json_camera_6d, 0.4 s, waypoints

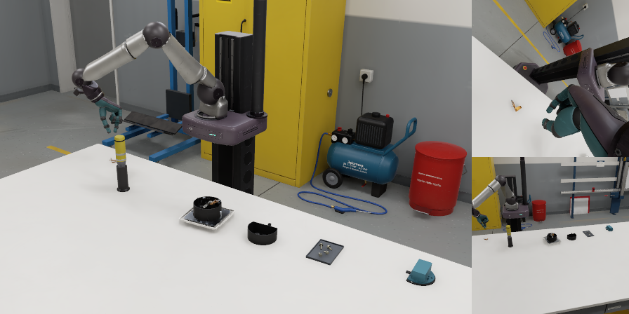R -503 -112 2163, 12 99 1, 71 -10 69, 5, tips 15 33 125, 16 61 125, 6 44 74, -10 40 66, -21 39 59. Base. Camera 880, 1 -92 -38
{"arm": {"position": [-0.503, -0.112, 2.163], "rotation": [-0.689, 0.074, 0.720, 0.714, -0.096, 0.693], "gripper": 0.005, "thumb": [0.015, 0.033, 0.125], "index": [0.016, 0.061, 0.125], "middle": [0.006, 0.044, 0.074], "ring": [-0.010, 0.040, 0.066], "little": [-0.021, 0.039, 0.059]}, "base": [0.000, 0.000, 0.000]}

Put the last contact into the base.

{"arm": {"position": [-0.526, -0.031, 2.225], "rotation": [-0.307, 0.010, 0.952, 0.950, -0.049, 0.307], "gripper": 0.004, "thumb": [0.015, 0.033, 0.125], "index": [0.016, 0.061, 0.125], "middle": [0.006, 0.044, 0.073], "ring": [-0.010, 0.040, 0.066], "little": [-0.021, 0.039, 0.059]}, "base": [0.000, 0.000, 0.000]}
